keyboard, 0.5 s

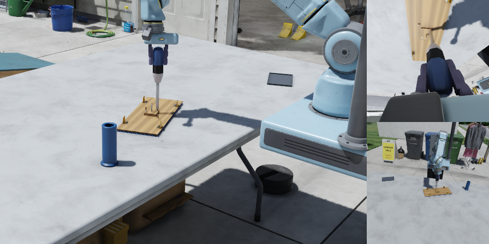R -77 496 1751, 2 99 -17, 100 -1 6, 33. Base. Camera 680, 1 37 93, 100 -4 0

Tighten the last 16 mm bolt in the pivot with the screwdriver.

> f1 s1 x33
